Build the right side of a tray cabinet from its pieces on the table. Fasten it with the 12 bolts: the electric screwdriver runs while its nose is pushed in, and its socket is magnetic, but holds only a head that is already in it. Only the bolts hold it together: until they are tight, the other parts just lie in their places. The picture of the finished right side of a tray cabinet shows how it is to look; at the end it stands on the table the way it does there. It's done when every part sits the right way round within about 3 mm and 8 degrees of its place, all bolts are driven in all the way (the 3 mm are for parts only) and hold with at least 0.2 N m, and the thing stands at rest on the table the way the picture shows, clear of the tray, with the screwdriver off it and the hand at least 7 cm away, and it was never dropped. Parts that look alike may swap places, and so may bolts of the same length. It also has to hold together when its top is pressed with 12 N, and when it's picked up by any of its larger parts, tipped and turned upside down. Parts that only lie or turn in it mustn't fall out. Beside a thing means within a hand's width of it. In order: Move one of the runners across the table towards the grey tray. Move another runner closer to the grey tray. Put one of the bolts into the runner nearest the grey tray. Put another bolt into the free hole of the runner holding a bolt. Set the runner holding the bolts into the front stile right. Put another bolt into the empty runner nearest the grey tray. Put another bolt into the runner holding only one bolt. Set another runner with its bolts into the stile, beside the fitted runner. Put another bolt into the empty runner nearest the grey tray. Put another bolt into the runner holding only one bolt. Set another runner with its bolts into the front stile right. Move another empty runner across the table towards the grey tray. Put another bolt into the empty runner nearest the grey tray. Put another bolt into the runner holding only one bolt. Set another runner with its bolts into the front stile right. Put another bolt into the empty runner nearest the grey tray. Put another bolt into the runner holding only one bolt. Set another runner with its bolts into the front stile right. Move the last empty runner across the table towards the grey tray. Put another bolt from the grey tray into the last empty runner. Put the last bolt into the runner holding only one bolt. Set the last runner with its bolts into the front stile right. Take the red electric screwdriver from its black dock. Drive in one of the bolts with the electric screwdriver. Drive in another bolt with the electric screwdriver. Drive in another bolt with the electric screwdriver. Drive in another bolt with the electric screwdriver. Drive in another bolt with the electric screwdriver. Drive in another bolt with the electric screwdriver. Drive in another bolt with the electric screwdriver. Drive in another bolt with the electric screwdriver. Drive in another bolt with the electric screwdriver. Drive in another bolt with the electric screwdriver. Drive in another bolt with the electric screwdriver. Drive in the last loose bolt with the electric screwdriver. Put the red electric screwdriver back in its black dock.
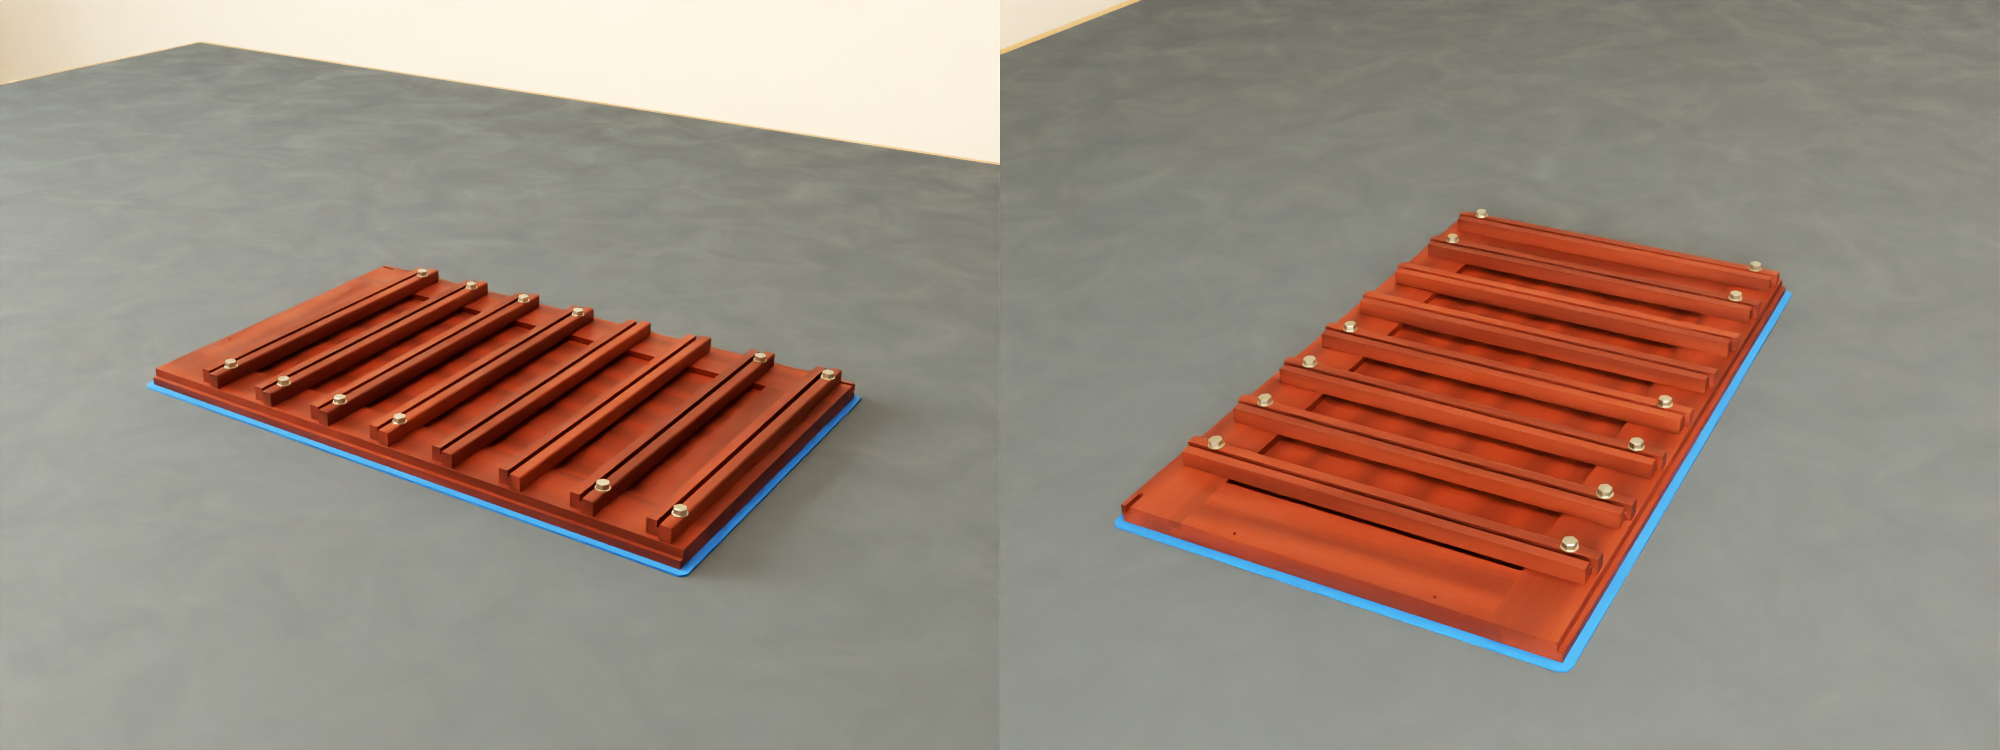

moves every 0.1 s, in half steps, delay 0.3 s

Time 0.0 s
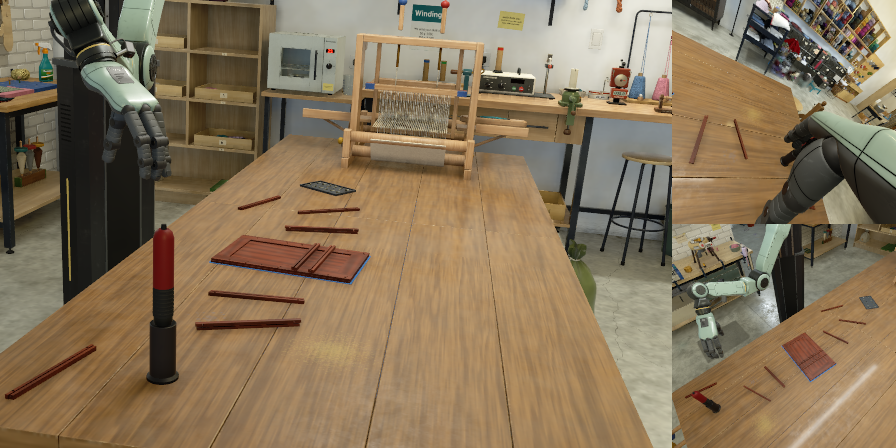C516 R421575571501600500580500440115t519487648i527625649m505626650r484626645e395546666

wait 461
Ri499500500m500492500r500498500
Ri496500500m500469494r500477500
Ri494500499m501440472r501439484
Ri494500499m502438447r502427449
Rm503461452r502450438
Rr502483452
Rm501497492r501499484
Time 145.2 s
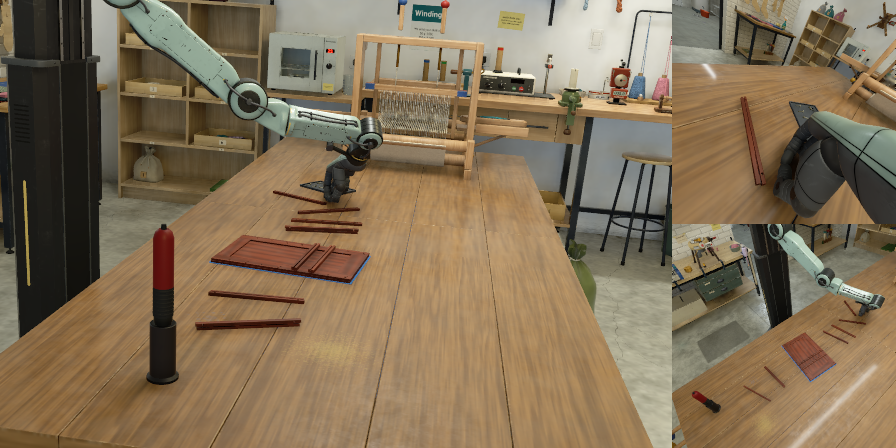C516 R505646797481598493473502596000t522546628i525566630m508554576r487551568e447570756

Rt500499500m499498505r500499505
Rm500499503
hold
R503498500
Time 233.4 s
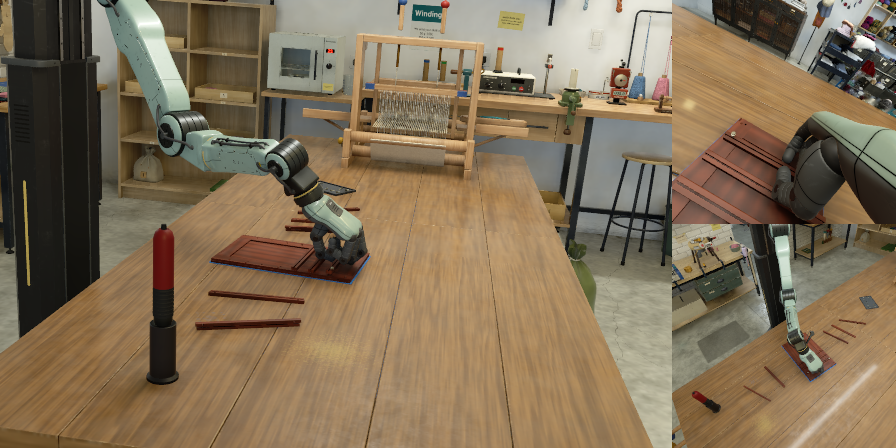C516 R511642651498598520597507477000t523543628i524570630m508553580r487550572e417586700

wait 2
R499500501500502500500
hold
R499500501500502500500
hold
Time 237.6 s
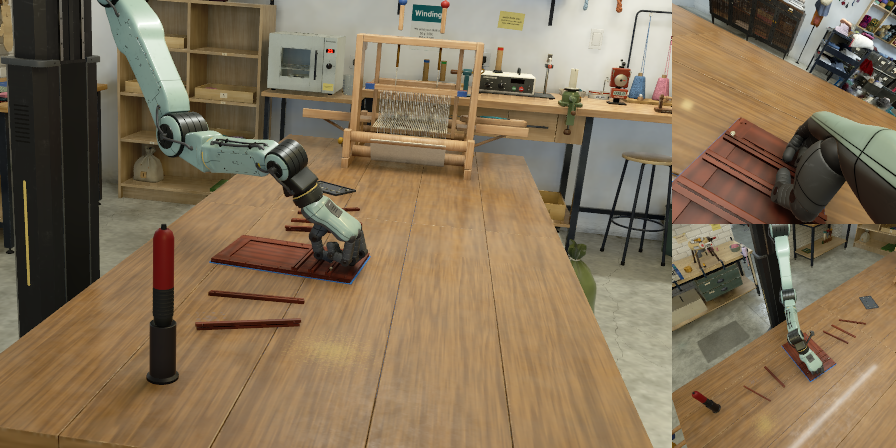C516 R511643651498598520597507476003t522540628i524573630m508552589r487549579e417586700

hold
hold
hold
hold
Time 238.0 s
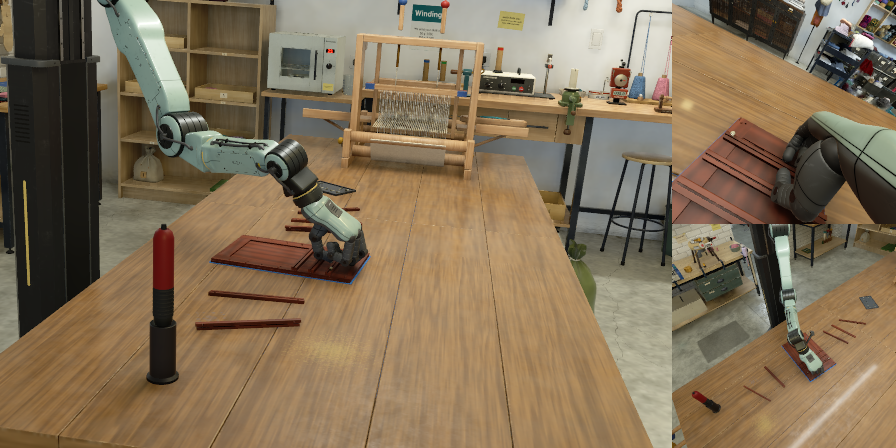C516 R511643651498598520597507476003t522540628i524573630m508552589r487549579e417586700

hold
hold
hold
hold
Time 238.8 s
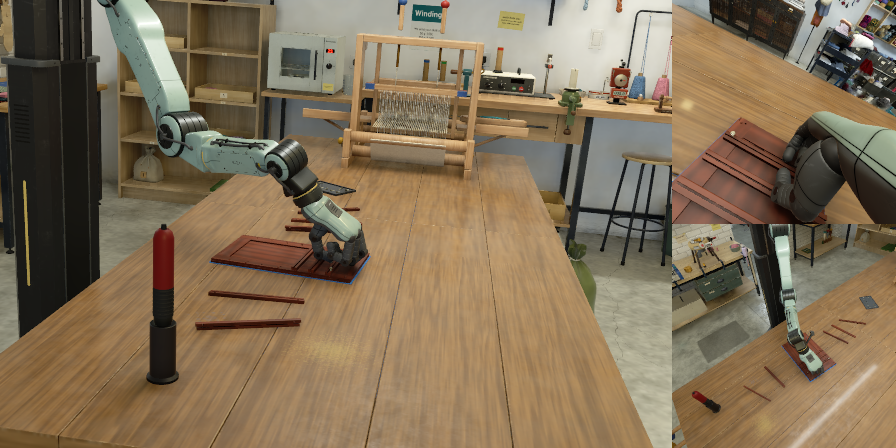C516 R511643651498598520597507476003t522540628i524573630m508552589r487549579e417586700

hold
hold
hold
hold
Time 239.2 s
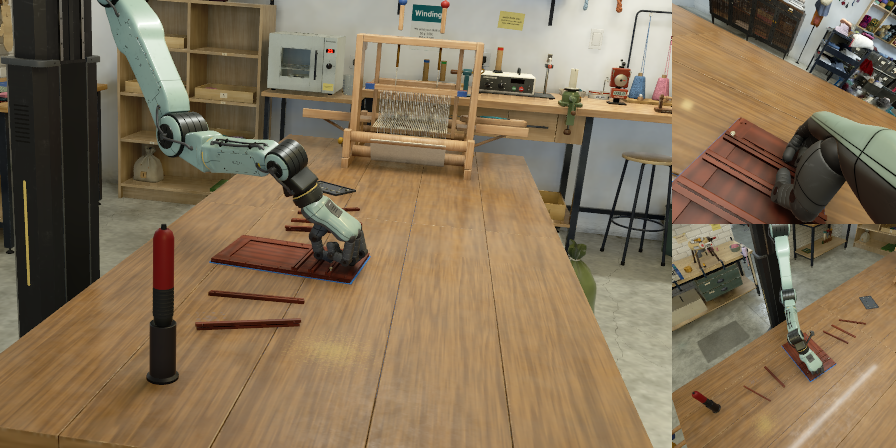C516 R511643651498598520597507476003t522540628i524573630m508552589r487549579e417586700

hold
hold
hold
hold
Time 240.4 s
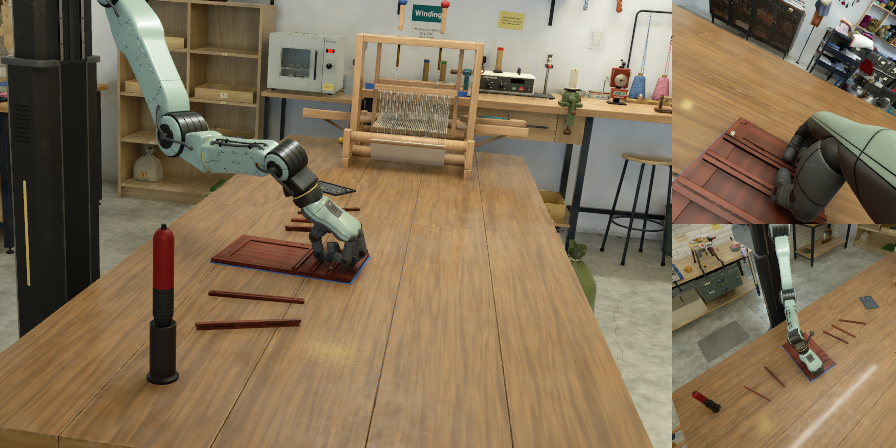C516 R511643651498598520597507476003t522540628i524573630m508552589r487549579e417586700

hold
hold
hold
hold
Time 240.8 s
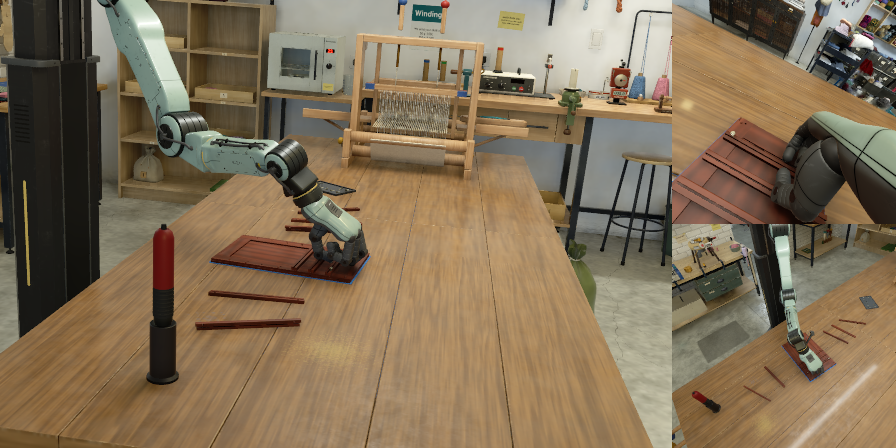C516 R511643651498598520597507476003t522540628i524573630m508552589r487549579e417586700

hold
hold
hold
hold
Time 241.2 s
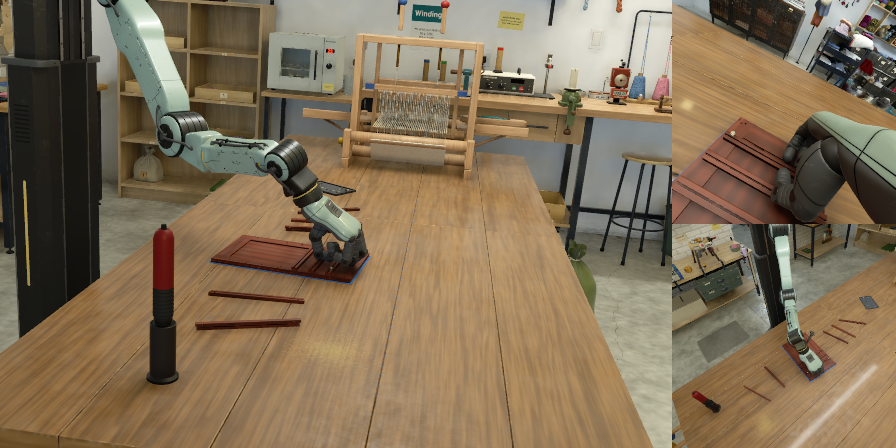C516 R511643651498598520597507476003t522540628i524573630m508552589r487549579e417586700

hold
hold
hold
hold
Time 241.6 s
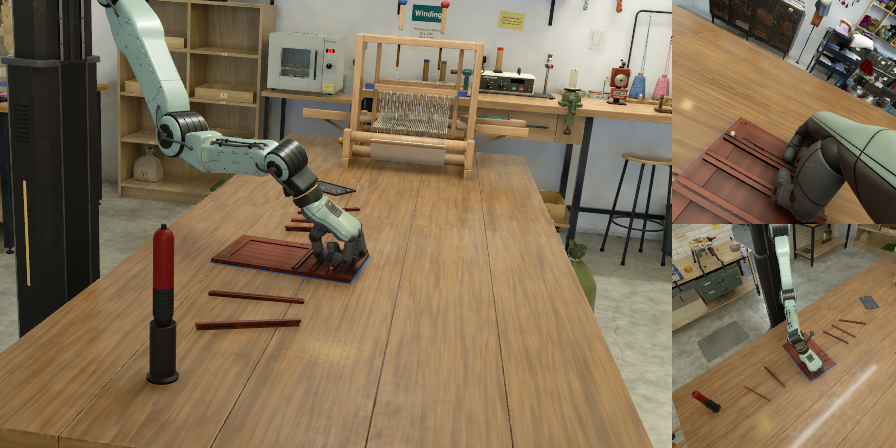C516 R511643651498598520597507476003t522540628i524573630m508552589r487549579e417586700

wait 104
R500498500
R500486503
R503476511500498500500
R509476536499488501500
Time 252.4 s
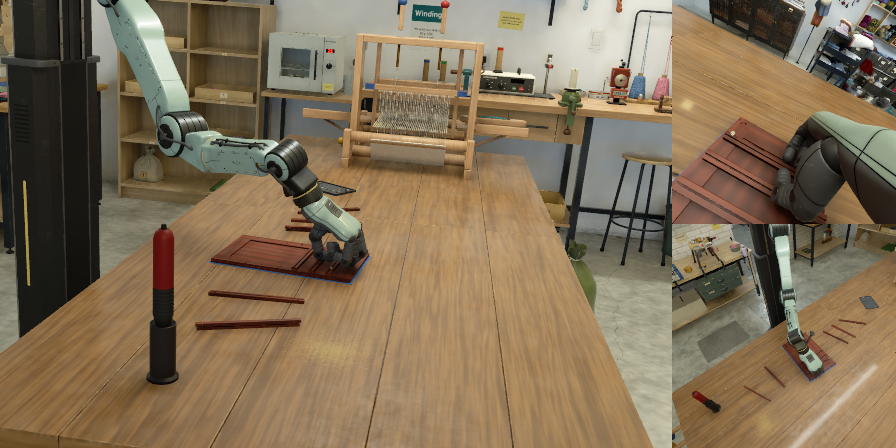C516 R511643651498598520597507476003t522540628i524573630m508552589r487549579e417586700

R514482561499478501500t500499500
R519486584497472500500
R522492595496468501500
R522496601497466503500
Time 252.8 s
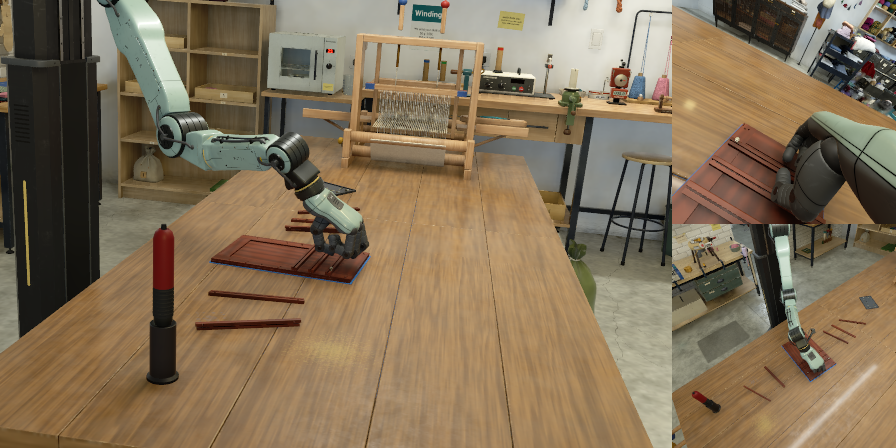C516 R512639655497598519598507479003t522540628i524573630m508552589r487549579e417587701

R519500601499468501500
R517502599500468500500
R516500598500466500500
R516498598499468499500
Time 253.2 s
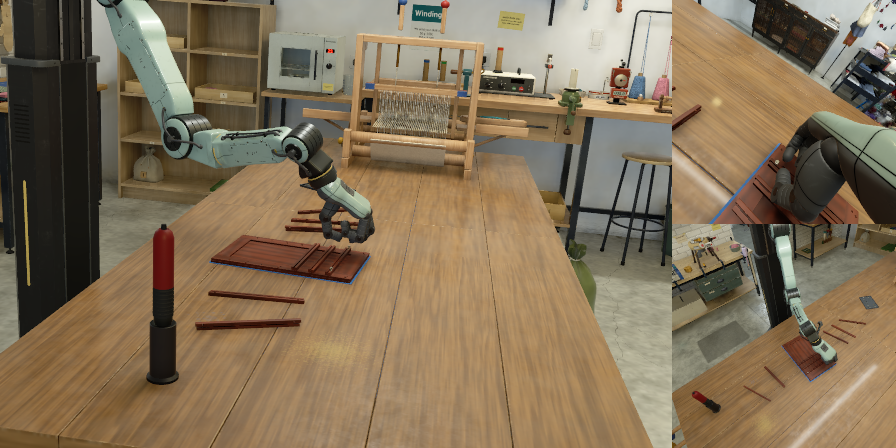C516 R516637675492599515600507502004t522540628i524573630m508552589r487549579e418589709

R515498599499468499500
R513498601500468500500
R510498601500468500500
R510500601499468499500
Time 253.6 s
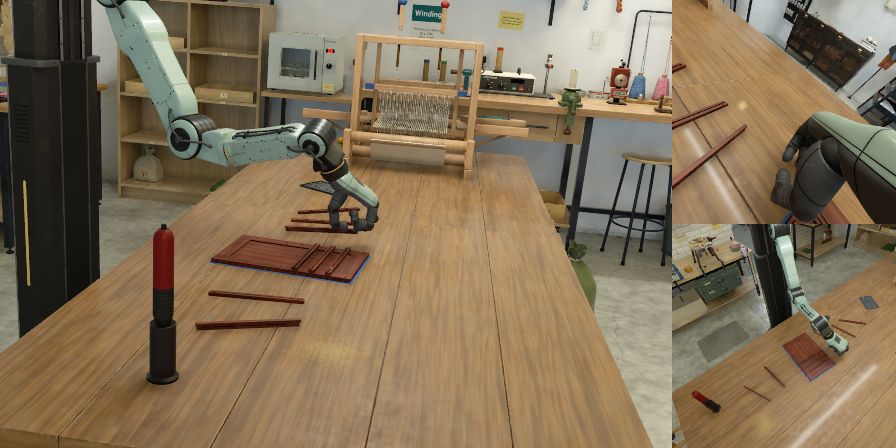C516 R519637700489599510595507530004t522540628i524573630m508552589r487549579e421590718

R510502601499468499500t500499500i500501500
R509502599499468499500
R506502599499468499500i499501500
R505502601501470499500
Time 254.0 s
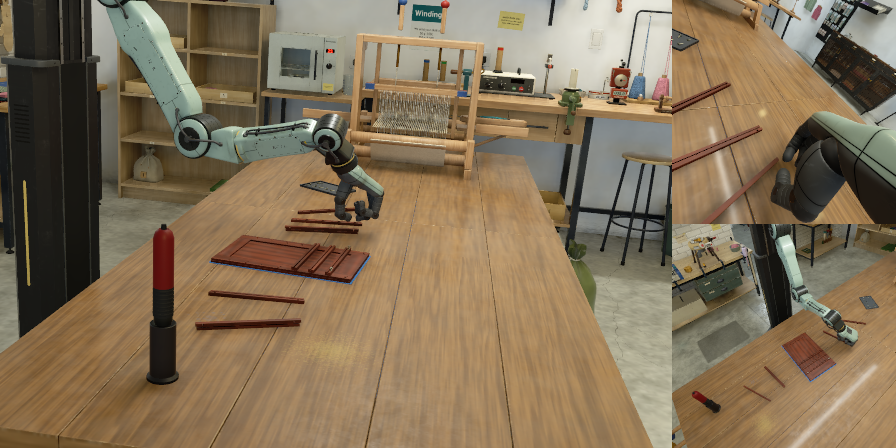C516 R521637719488599506587507549004t522540628i524573630m508552589r487549579e423590723

R505500603501470499500
R503498602500468497500
R502498600500468497500
R500500599500470497500
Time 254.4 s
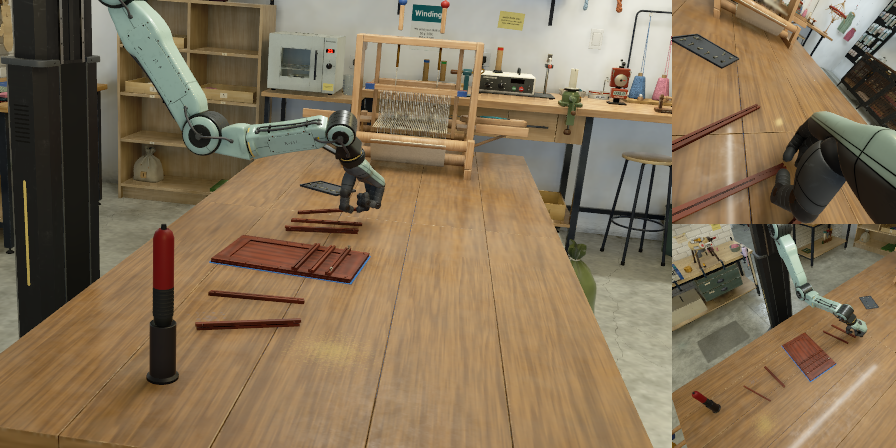C516 R522637741488599502572508569005t522539628i524574630m508552589r487549579e426589731

R500498599502470496500
R499498600503468497500
R498498602501468499500
R498498602502470496500
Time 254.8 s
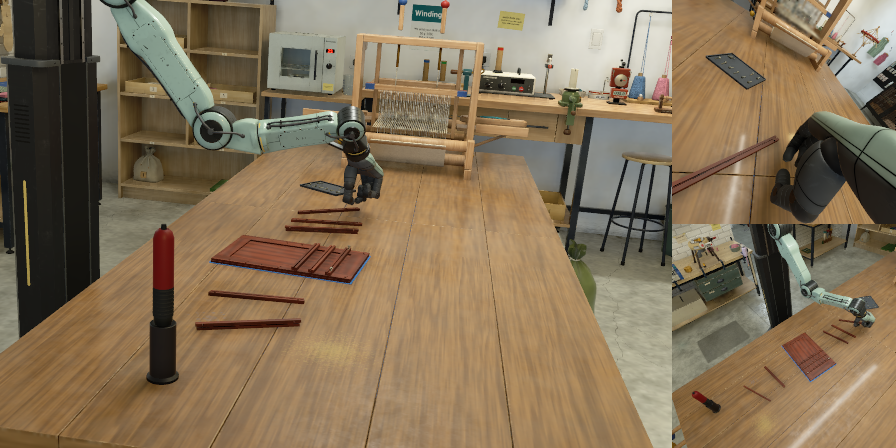C516 R523637764490599498554507584005t522539628i524574630m508552589r487549579e430587739

R493500600502470496500
R493498597503470497500
R496494598503470497500
R493494597503470497500
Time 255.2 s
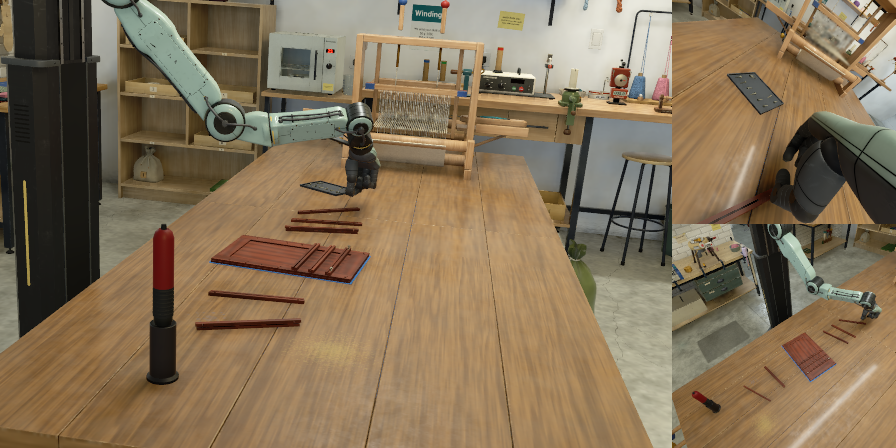C516 R522637786492600496532506595005t522539628i524574630m508552589r487549579e436583748

R489496599504468496500
R488496600504468496500
R488496594502470496500
R491500578503476497500
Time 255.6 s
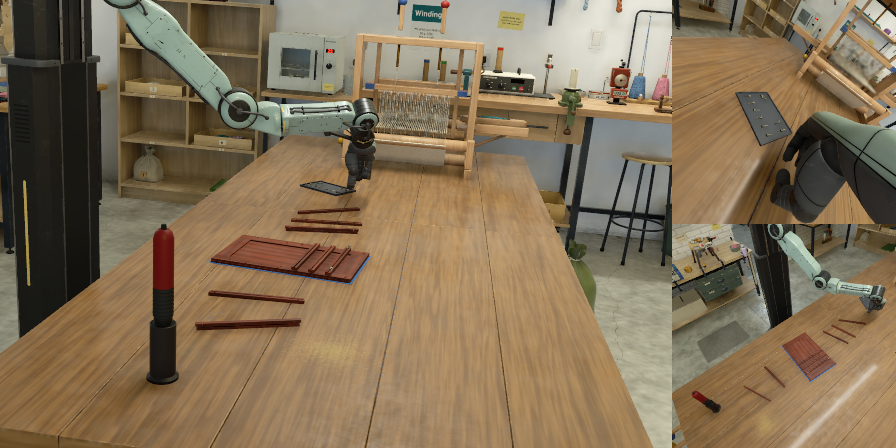C516 R520636808495600496509504600005t522539628i524574630m508552589r487549579e442576758

R493508559503480497500
R496514542503486497500
R498524521
R500524506
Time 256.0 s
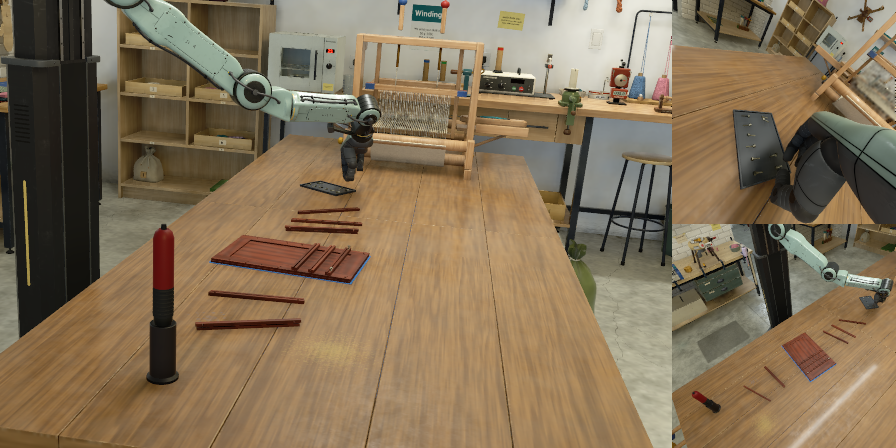C516 R518636828498600497486503599005t522539628i524574630m508552589r487549579e448564770

hold
hold
hold
R500502500
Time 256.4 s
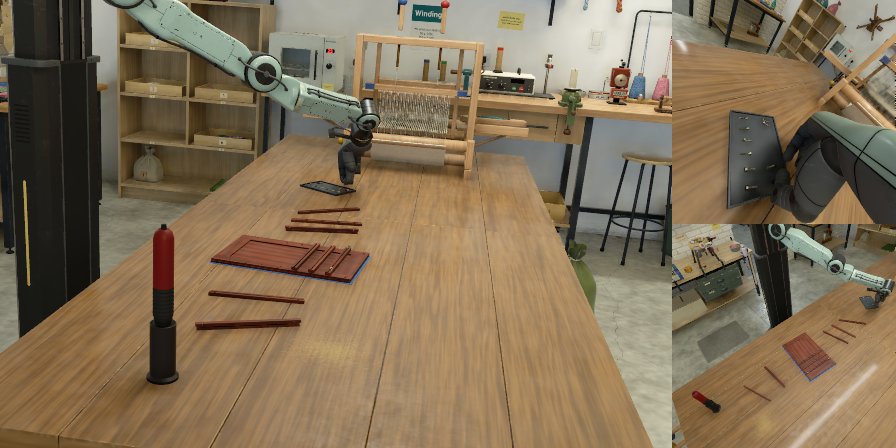C516 R517641834499600498480502598005t522539628i524574630m508552589r487549579e454553775

hold
hold
hold
hold
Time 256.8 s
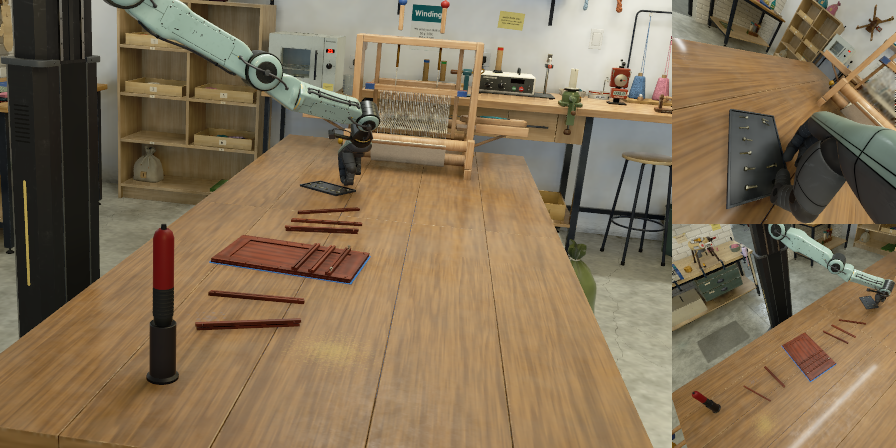C516 R517641834500600498480502598005t522539628i524574630m508552589r487549579e454553775

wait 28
R496502498
R487504498
R480510497
R482512495
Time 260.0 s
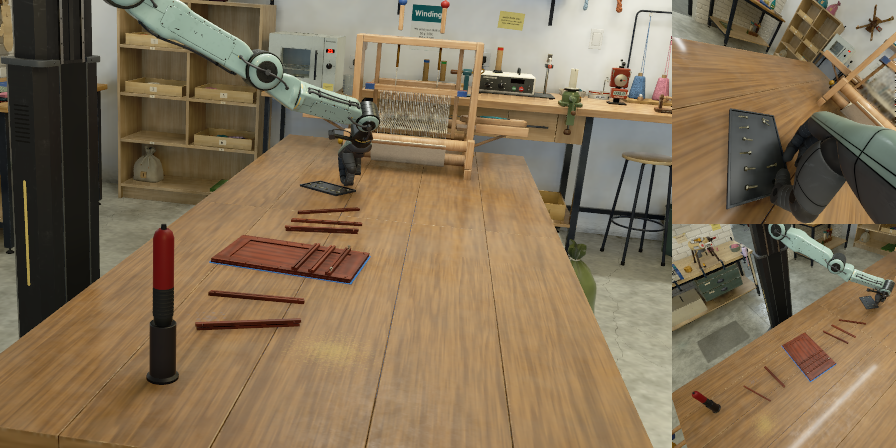C516 R517641834500600498480502598005t522539628i524574630m508552589r487549579e454553775

R487514498
R494516500
R500512500
hold
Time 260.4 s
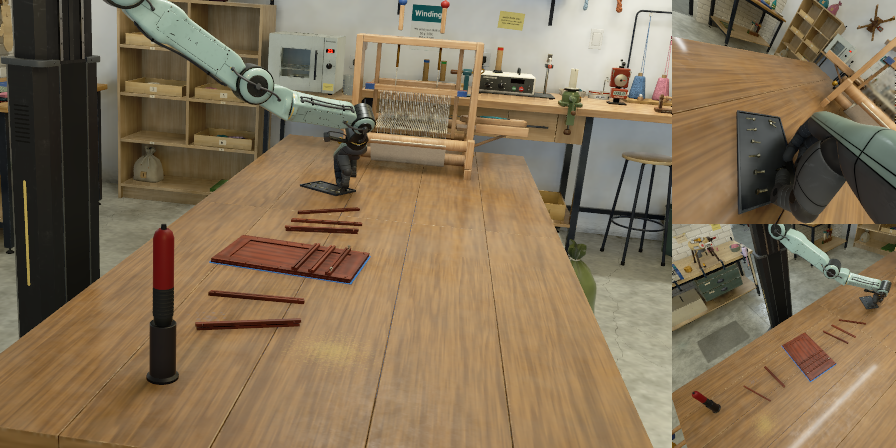C516 R513643833500600498480502598005t522539628i524574630m508552589r487549579e448562773

Ri500500501
hold
hold
hold
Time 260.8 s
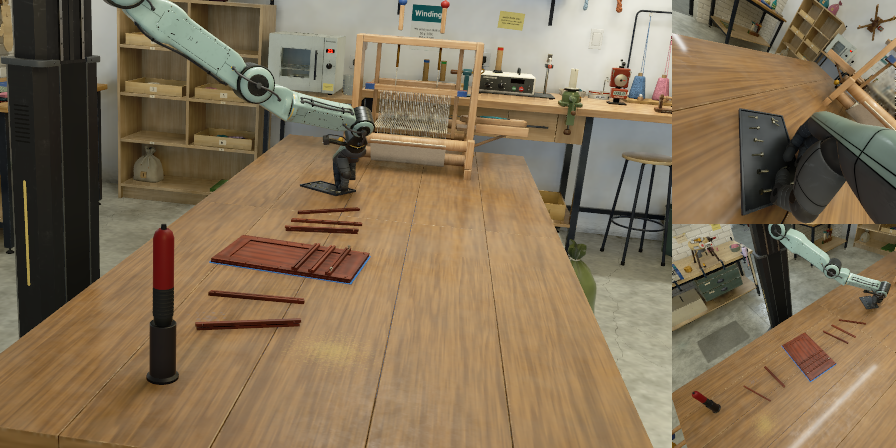C516 R513645834500600498480502598005t522539628i524574630m508552589r487549579e449562773

Rt500501500i500499501
Rt500501500i500500501
Rt500502499i500498499m500500499r500500499
R499504499t500505498i500496498m500500497r500500497
Rt501506498i501495498m501500496r500500496
Rm501500496
Ri500497499m500500496r500500497
Rt500502500i500498500m500500496r500500497
Rt499497502i499502502m499500506r500500505
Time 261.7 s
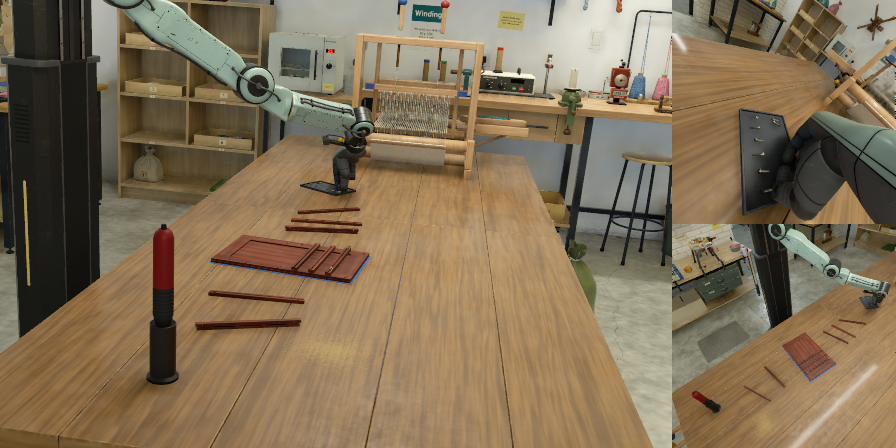C516 R513645833500600498480502598000t523545626i525569628m508552585r487549576e449562773

Rt499497502
Rt500500501i500500501m500501505r500500504
Rt500504499i500497500m500500497r500500497
Rt501505498i501496499
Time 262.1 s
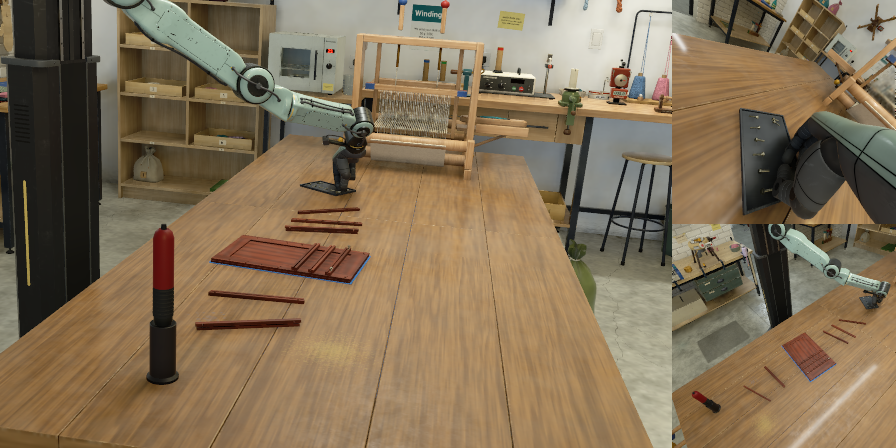C516 R513645833500600498480502598000t523545627i525568629m508552586r487548577e449562773

Rt500505498i500496499m500500496r500500496
Ri500497499m500500496r500500497
Rm500500496r500500497
Rt500503500i500497500m500500496r500501497
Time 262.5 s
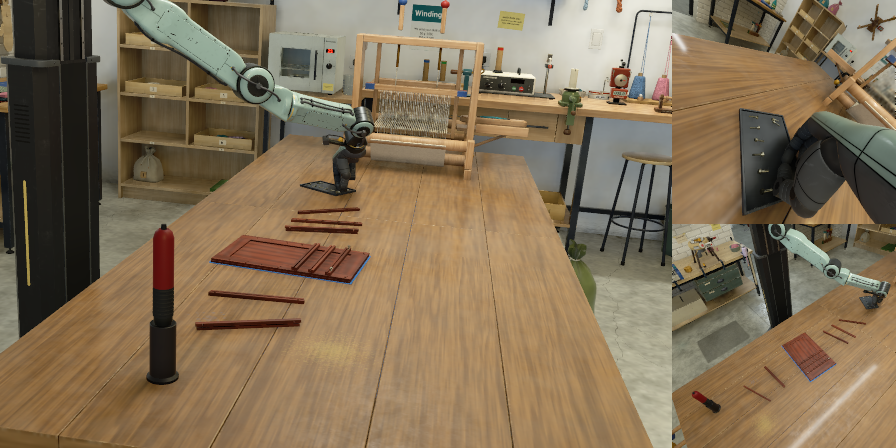C516 R513645834500600498480502598000t523547627i525565629m508552585r487548576e449562773

Rm500500496r500501497
Rm500500496r500501497
Rt501504498i501496498m500501497r500501497
hold
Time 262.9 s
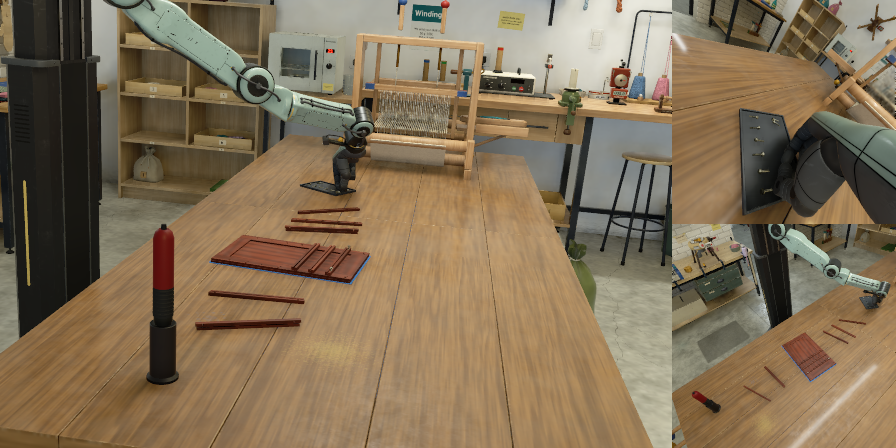C516 R513645834500600498480502598000t523549627i525564629m508552580r487549572e449562773

R500500500m500502499r500501498
Rm500501499r500502498
R501496501
R501494501
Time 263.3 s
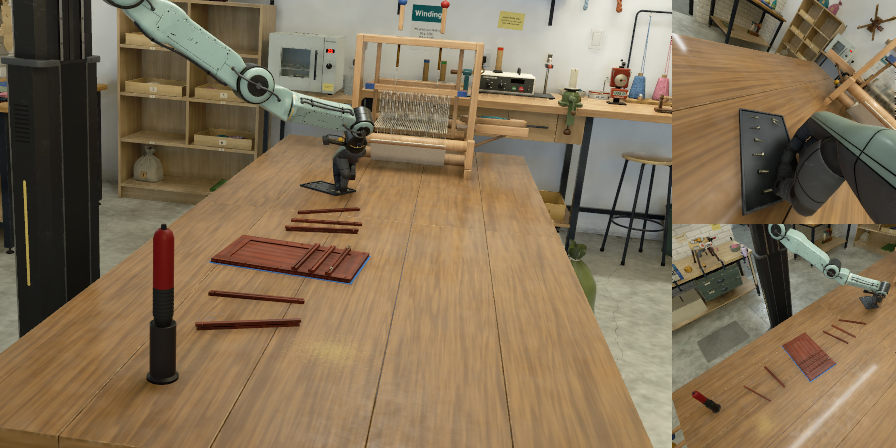C516 R513645834500600498480502598000t523549627i525564629m508553577r487550569e449562773

R500494500
R499494499
hold
hold
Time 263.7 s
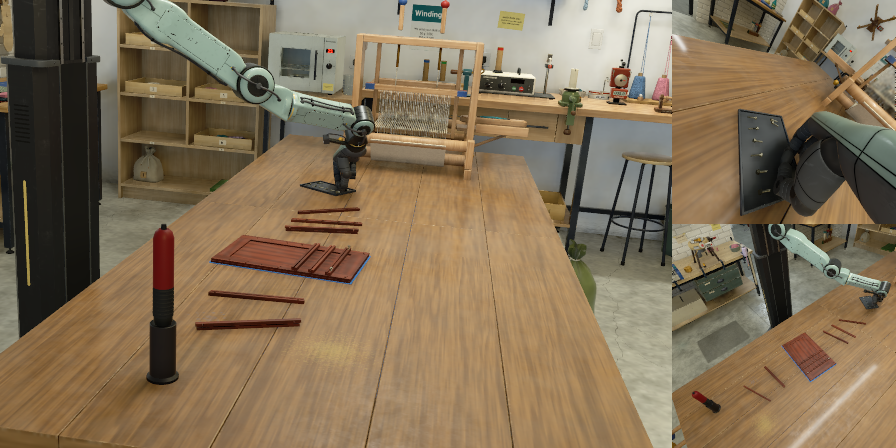C516 R513644834500600498480502598000t523549628i525564629m508554576r487552567e449562773

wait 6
R500498500
R499490496
R496482490
R489480474501504504500
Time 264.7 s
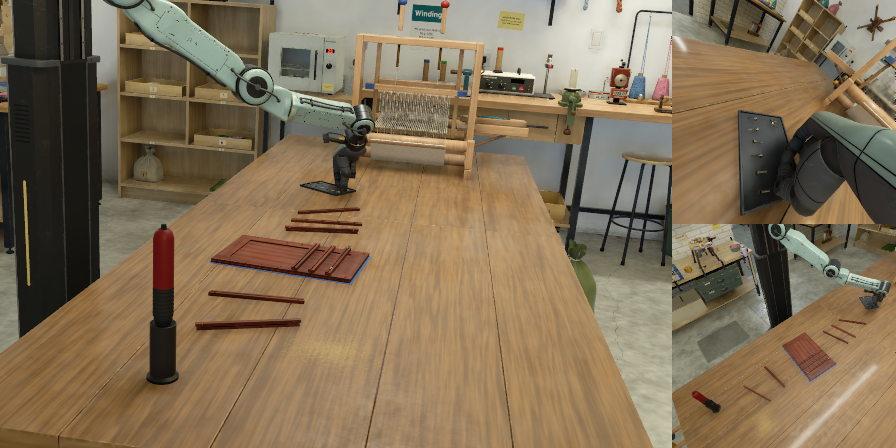C516 R513644834500600498480502598000t523549628i525564629m508554576r487552567e448563773

R481484457500508506500
R477488444500510506500
R470488434501512507500
R466490427501514510500
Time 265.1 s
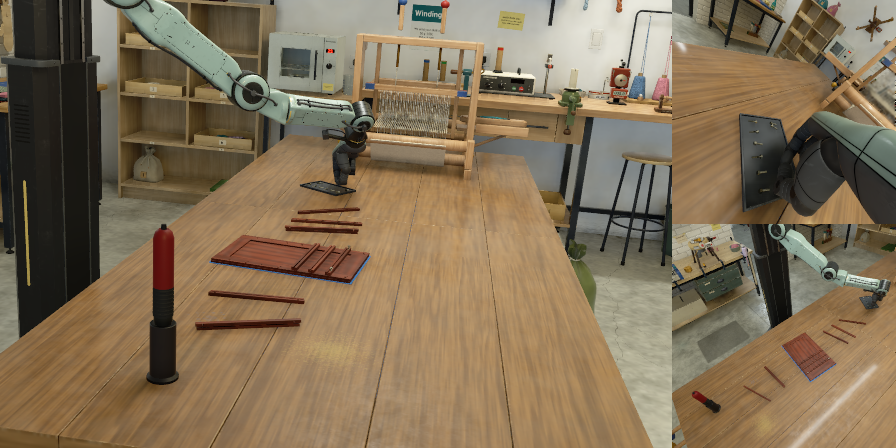C516 R512640831499600498482501598000t523549628i525564629m508554576r487552567e445568770

R462494420501514510500t501505498
R460496414500516508500
R455500413498516510500
R454500414500514511500
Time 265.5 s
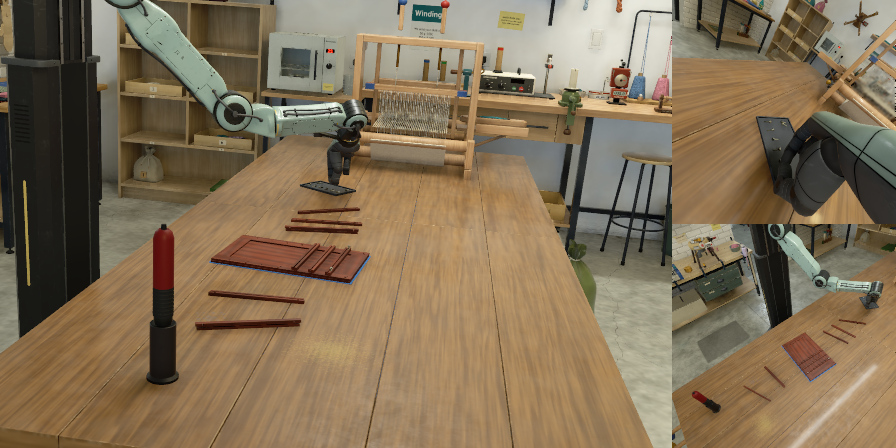C516 R506638817494600500490500600000t523549628i525564629m508554576r487552567e435581761

R453504415498514510500
R451508417498514510500
R451516420498514510500
R451522422498514510500
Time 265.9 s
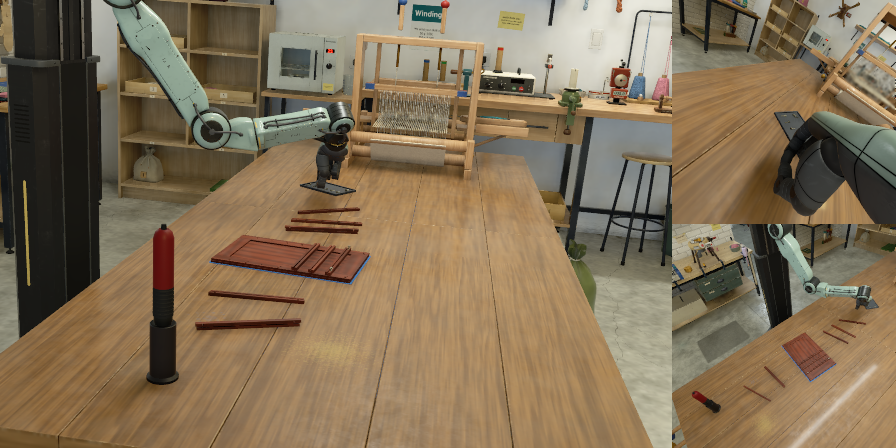C516 R497637799488599501502499600000t523549628i525564630m508554576r487552567e424591751

R455526432497514508500
R463528444498510507500
R477528467497506506500
R490526487t500503498i500497499
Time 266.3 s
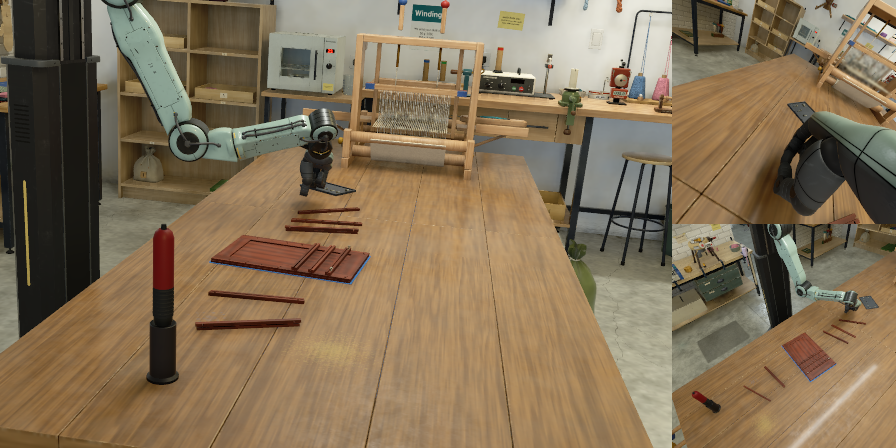C516 R486640781483598503513500599000t523549628i525564630m508554576r487552567e412598743

R499518496499500501500t500501500i500499500
Rt500499500i500501500
R500500500
Rt500499500i500501500
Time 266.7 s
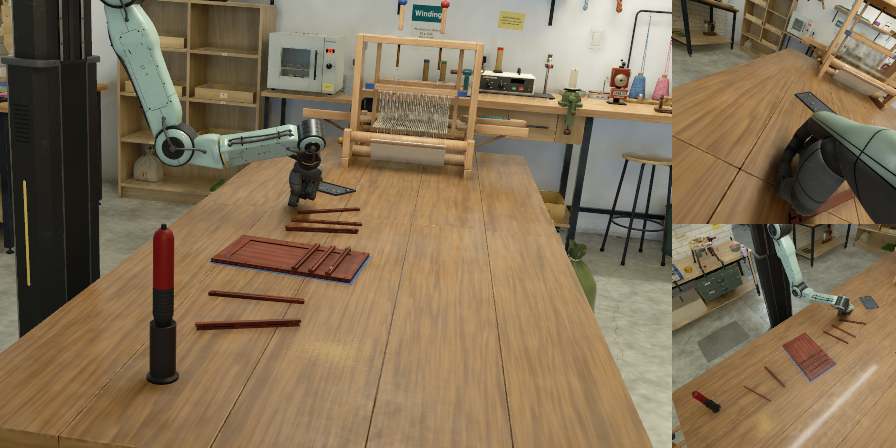C516 R480646773479598502519502598000t523549628i525564630m508554576r487552567e406600740

R500500500t500498500i500502500
Rt500496500i500504500
Rt500495500i500503500
Rt500497500
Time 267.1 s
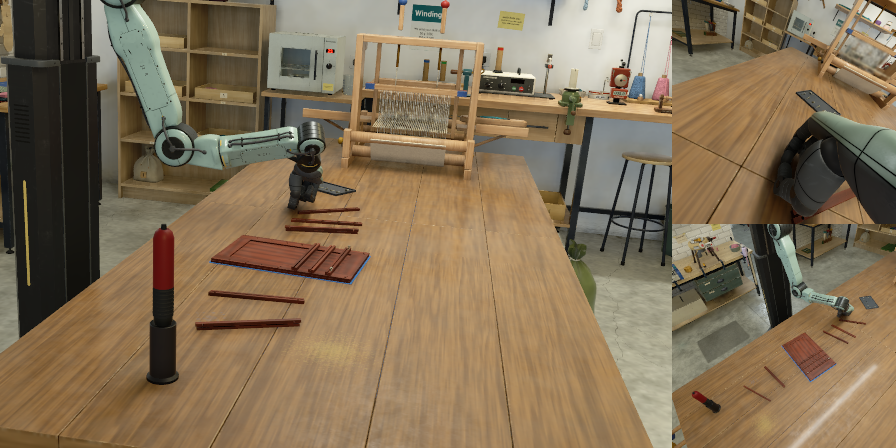C516 R480646773479598502518502598000t523548628i525565630m508554576r487552567e406600740

Rt500499500
hold
hold
hold
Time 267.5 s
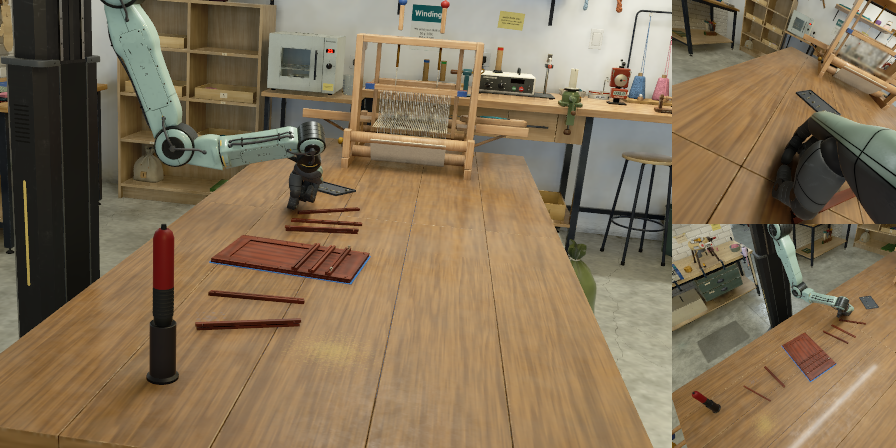C516 R480646773479598502518502598000t523544628i525568630m508554576r487552567e406600740

R501498499m500499503r500499502
R504496499t500499501i499501501m500499507r500497507
R507496499r500497509
R507496499m500500507r500497508
Ri500501500m500500507r500499506
Rm500500506
Rm500500503
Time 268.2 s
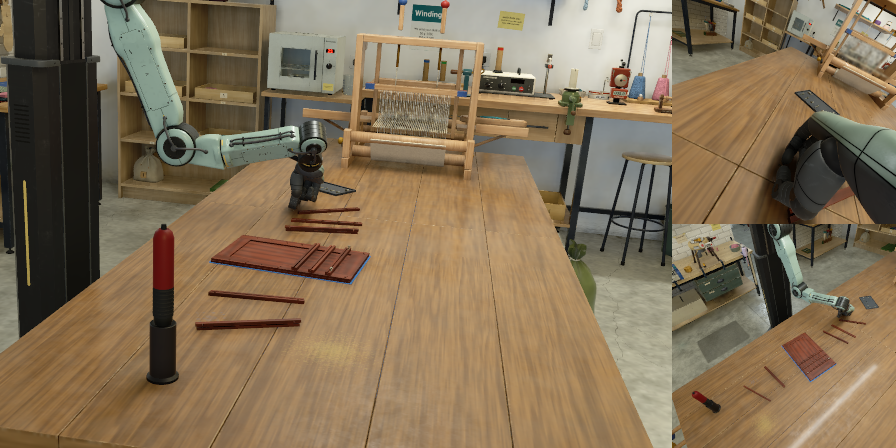C516 R481645772479598502518502598000t523543628i524569631m508553583r487549576e407600740

Rm500500502r500500501
Rm500500501
hold
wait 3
R503500500
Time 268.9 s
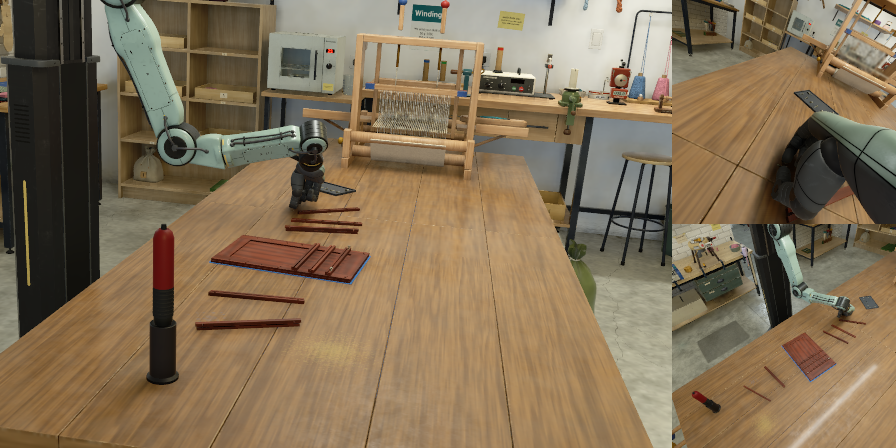C516 R482645772479598502518502598000t523543629i525570631m508552589r487548579e407600740

hold
R503500500
hold
hold
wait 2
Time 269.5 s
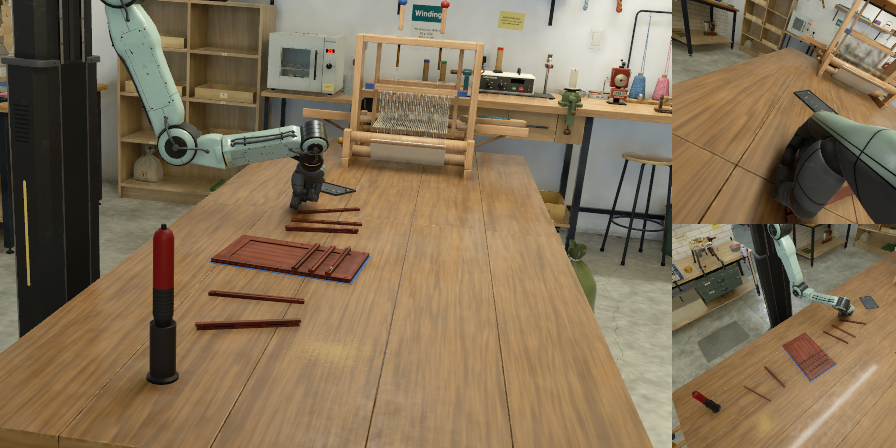C516 R482645772479598502518502598000t523543629i525570631m508552589r487548579e407599740

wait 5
R500500500500498500500
R501502501500490500500
R501504501500486500500
R500504500500490500500
hold
hold
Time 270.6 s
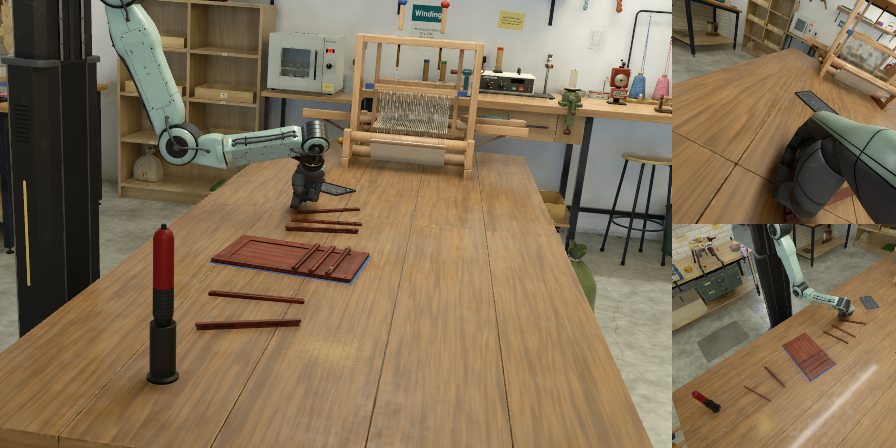C516 R482646773479598502515502599000t523543629i525570631m508552589r487548579e409599740

Rt499499500
hold
Ri499500500
R500500500
Rt500499501
hold
Rt500500501
Rt500501500
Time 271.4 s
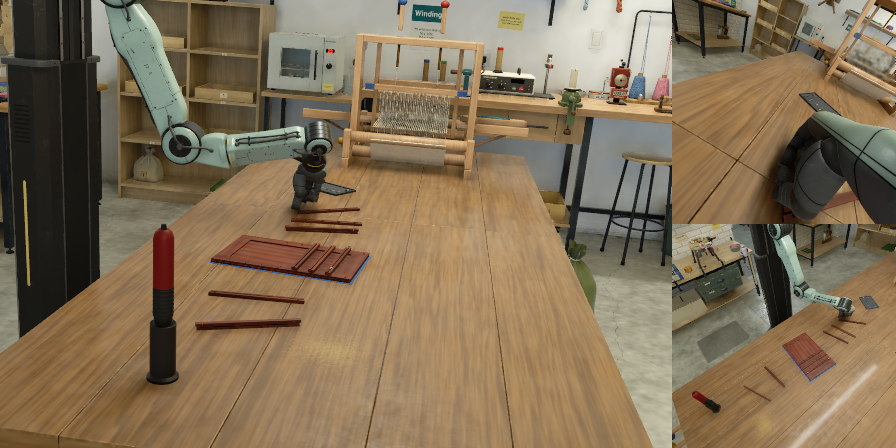C516 R482646773479598501511502599000t522543629i524570630m508552589r487548579e410599741

Rt500502499i500498499m500500498r500501498
Rm500500496r500500497
Rr500500496
Rt500501500i500499500m500500496r500500496
Ri500499500m500500496
Rr500501498
Rt500501500i500499500
Rm500500499r500501499
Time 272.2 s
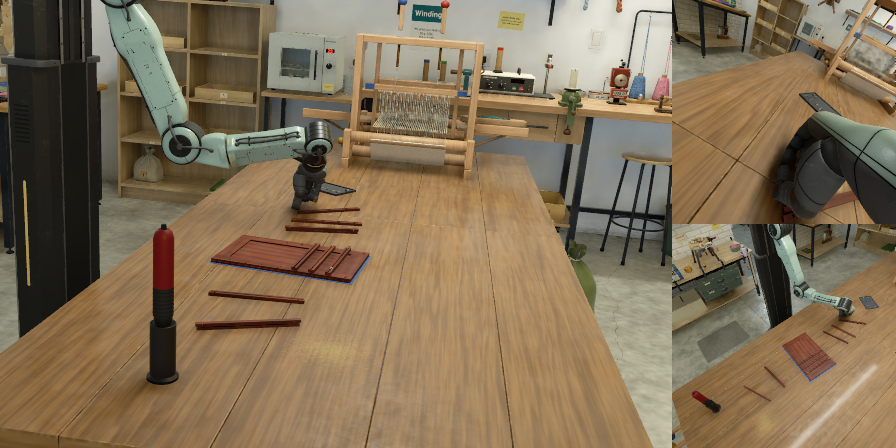C516 R482646773479598501511502599000t522544628i525568630m508552585r487548575e410599741

Rt500502500i500499500
hold
Ri500499500
hold
hold
